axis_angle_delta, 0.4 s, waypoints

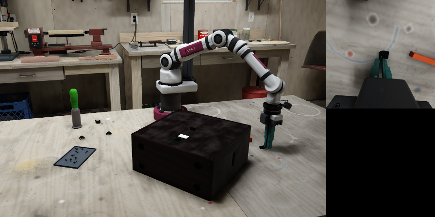R 425 283 19, 0 2 -100, -99 -11 0, 6. Camera 1333 -389 553, -91 24 -34, 26 97 0

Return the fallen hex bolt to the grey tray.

position: 0.0 -0.2 0.0; rotation: 0.99 0.13 0.00 13.1; gripper: 0.0
